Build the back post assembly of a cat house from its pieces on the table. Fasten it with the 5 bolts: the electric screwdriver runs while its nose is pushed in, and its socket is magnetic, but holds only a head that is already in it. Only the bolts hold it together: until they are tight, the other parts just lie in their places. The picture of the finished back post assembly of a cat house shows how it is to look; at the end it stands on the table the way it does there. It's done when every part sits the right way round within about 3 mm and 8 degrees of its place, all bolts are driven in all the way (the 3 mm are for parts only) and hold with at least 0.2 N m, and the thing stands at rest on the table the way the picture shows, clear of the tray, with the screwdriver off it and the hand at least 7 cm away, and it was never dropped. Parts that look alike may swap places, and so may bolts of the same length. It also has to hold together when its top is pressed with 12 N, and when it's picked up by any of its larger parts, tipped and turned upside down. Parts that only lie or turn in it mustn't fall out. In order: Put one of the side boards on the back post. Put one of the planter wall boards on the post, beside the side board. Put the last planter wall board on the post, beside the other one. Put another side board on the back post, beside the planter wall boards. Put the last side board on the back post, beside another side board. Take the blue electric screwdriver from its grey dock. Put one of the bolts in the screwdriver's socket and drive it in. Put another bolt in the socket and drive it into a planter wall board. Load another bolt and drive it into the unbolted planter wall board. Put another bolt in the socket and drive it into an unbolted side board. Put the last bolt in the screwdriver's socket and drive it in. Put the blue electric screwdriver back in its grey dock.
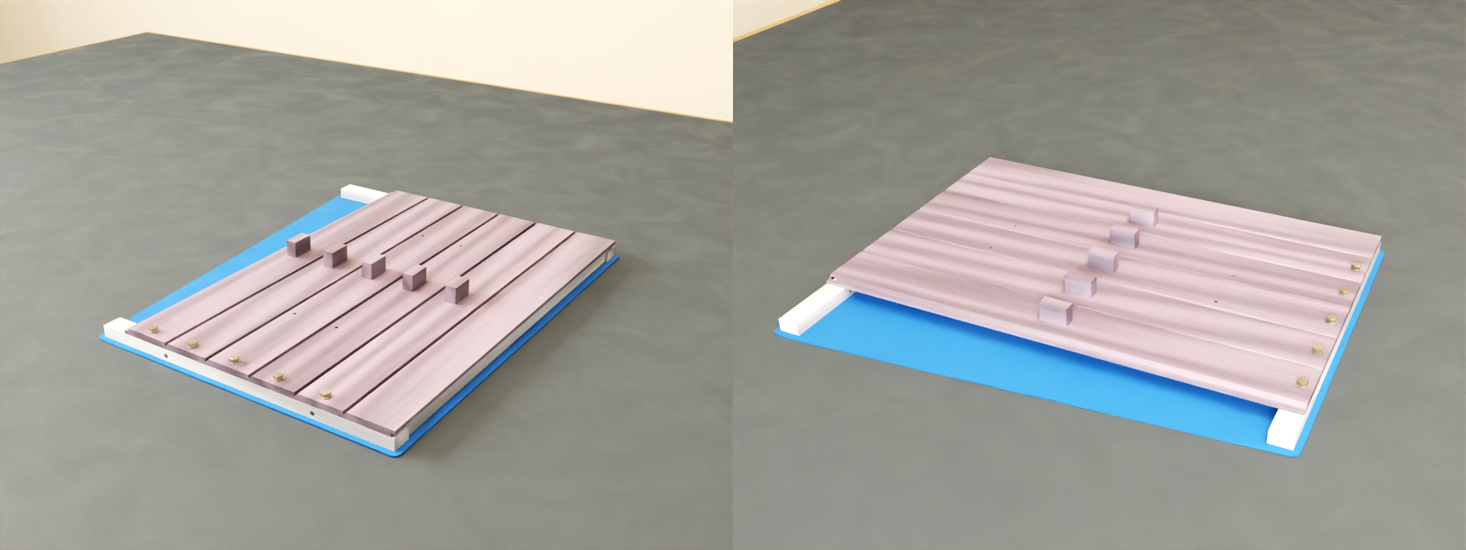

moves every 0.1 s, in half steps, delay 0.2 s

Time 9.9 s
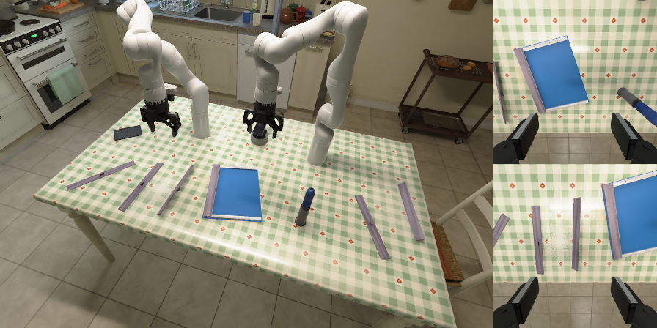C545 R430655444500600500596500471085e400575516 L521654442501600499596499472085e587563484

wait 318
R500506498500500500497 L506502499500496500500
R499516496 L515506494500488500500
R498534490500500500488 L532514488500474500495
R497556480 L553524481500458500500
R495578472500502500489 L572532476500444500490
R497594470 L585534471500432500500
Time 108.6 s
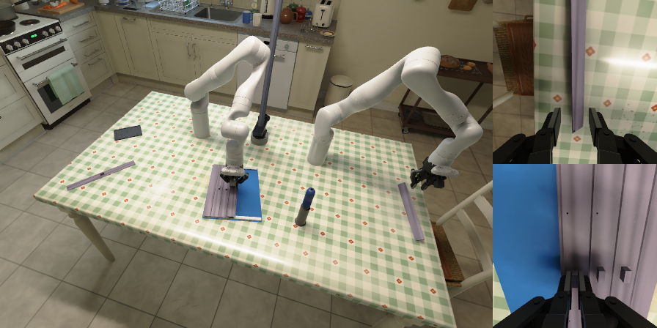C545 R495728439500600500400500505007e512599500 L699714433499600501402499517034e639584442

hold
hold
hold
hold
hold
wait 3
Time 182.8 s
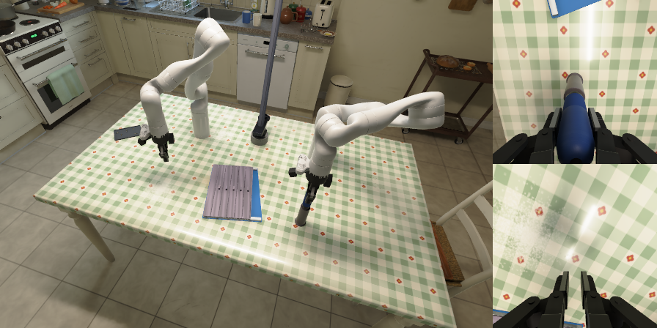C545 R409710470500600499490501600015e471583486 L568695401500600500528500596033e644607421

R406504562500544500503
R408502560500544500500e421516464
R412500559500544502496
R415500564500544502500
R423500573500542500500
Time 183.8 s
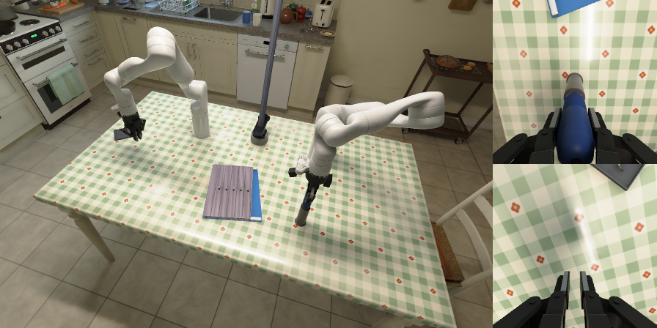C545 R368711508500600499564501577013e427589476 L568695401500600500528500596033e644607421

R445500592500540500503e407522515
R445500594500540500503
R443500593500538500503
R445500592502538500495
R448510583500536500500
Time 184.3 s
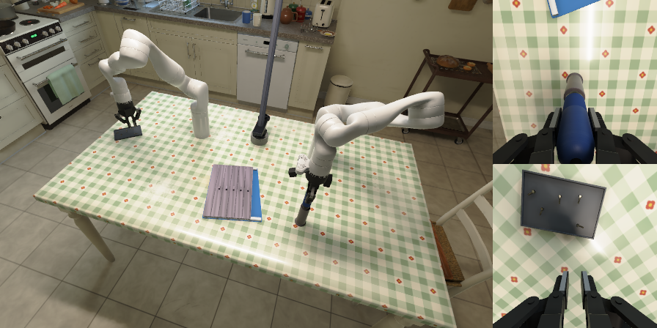C545 R354711532500600499587501549016e402594482 L568695401500600500528500596033e644607421

R454524573500530500500
R469538551500520500500
R486546526500510502500e454536507
R498542509
R500530502
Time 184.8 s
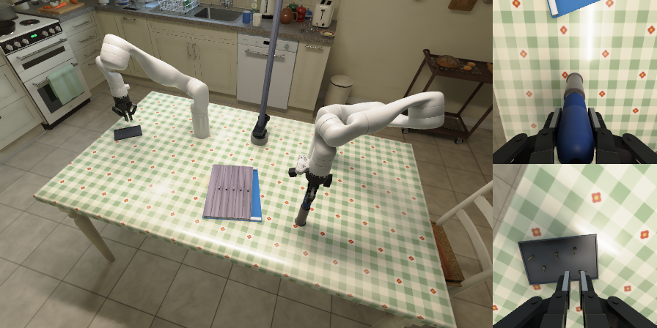C545 R344718548500600499596500528011e382603489 L568695401500600500528500596033e644607421

R500514500
R501506498
hold
hold
hold
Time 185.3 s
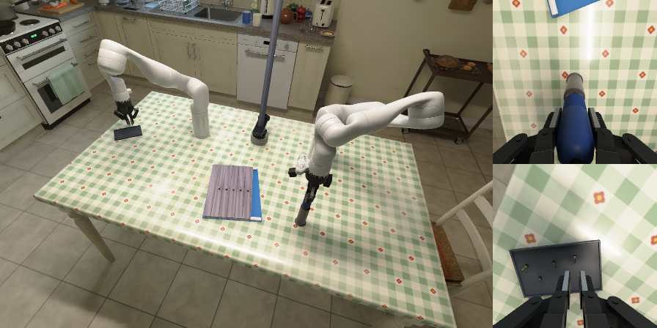C545 R345722549499600500596501528011e380605489 L568695401500600500528500596033e644607421

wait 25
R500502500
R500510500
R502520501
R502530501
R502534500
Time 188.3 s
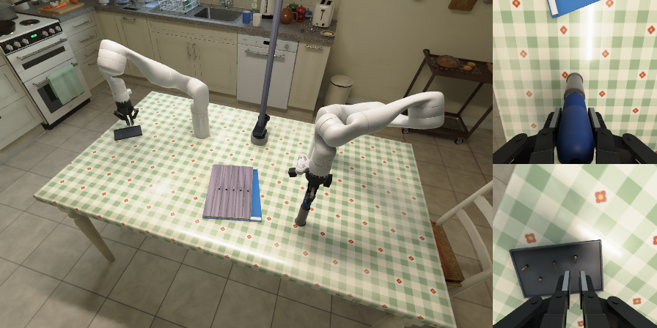C545 R345724549499600500596501528011e379606489 L568695401500600500528500596033e644607421

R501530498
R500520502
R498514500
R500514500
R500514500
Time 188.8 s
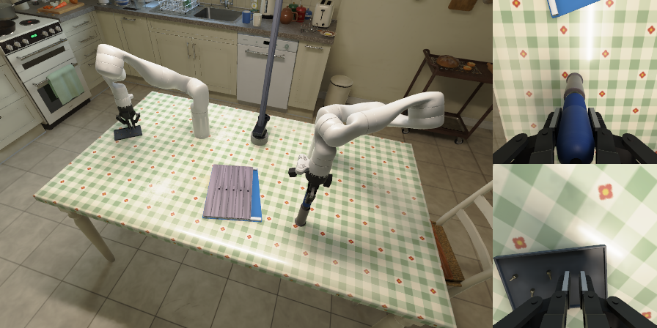C545 R345731549500600500596501528011e376609489 L568695401500600500528500596033e644607421

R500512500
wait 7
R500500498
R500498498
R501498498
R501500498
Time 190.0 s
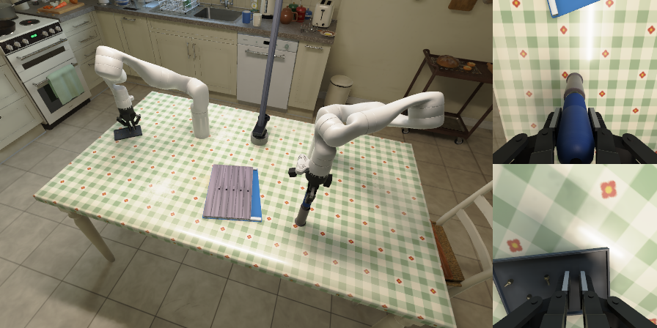C545 R345733548499600500596501528011e375611489 L568695401500600500528500596033e644607421

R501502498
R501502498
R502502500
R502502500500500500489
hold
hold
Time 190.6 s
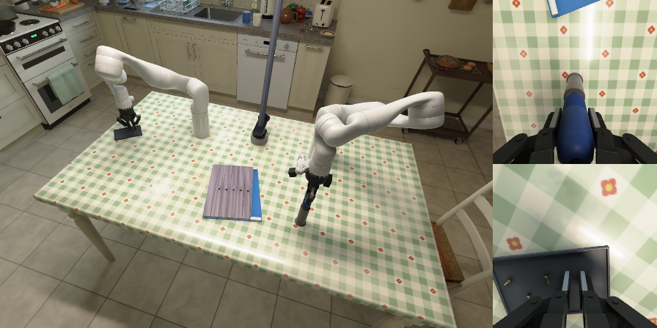C545 R345733548499600500596501528011e375610488 L568695401500600500528500596033e644607421

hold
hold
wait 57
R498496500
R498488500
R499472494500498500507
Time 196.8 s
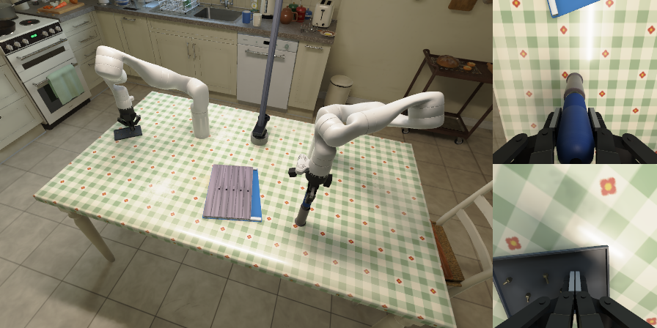C545 R345733548499600500596501528000e375610488 L568695401500600500528500596033e644607421

R498458482e528480487
R493456473500498500509
R493468463500496498500
R493482465500496498503
R495490472500496500500
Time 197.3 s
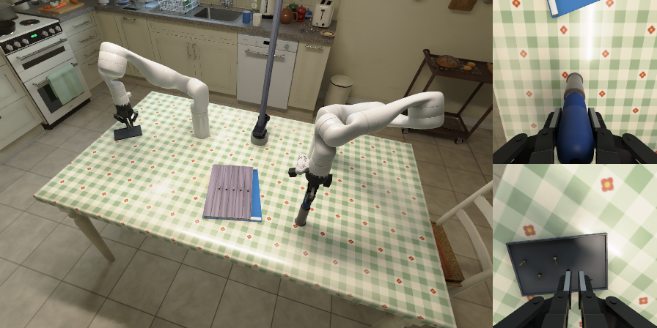C545 R344724543499600500595501530008e382606485 L568695401501600500528500596033e644607421

R497494486
hold
hold
hold
hold
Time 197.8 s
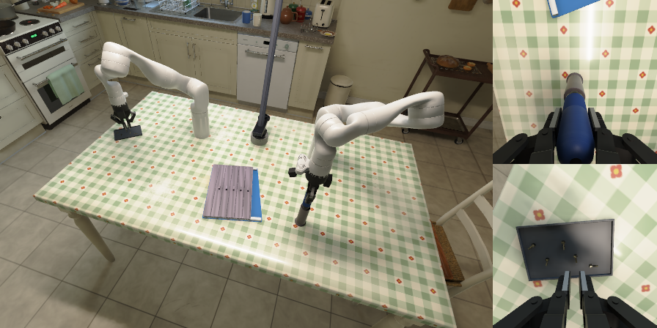C545 R343723539499600500595501532011e385605483 L568695401500600500528500596033e644607421

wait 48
R502504500500498500500
R502512501500494500500
R502520501500488500503
R500530502500482500503
R500532502500482500503
R500528502500488500496
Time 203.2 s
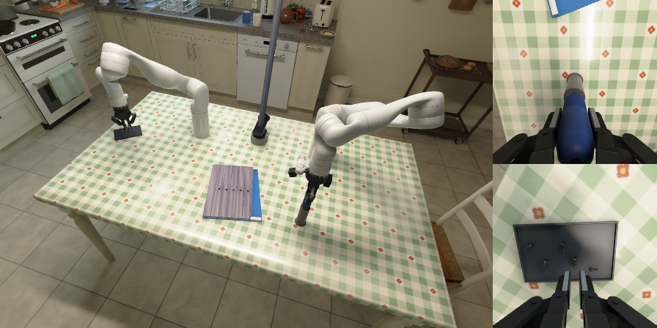C545 R343727539499600499592501539014e383606484 L568695401500600500528500596033e644607421

R502518500500494500500e491514496
R502516500
R500514500500498500500
R500512500
R500508502
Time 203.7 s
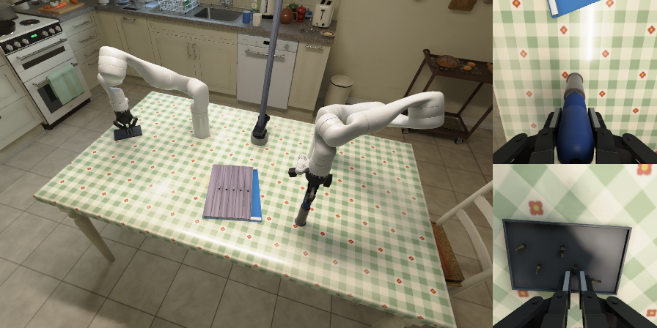C545 R344732539500600500589500545009e380609484 L568695401500600500528500596033e644607421

hold
R500502500
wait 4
R500502500500500500495
R500502500500500500495
R500502500500500500495
hold
